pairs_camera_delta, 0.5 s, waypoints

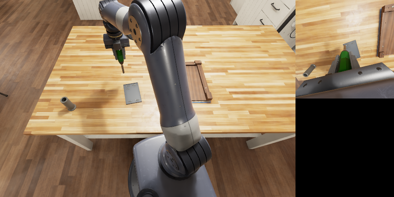R -142 -216 707, -1 51 86, 99 -13 8, 30. Base. Camera 1480, 0 -51 -86

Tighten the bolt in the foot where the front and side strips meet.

position x=+163 y=-81 z=+58 rotation rx=+0.0 ry=+0.3 rz=-0.2 grip=-30 | base forward=+0 left=+0 turn_left=+0.0
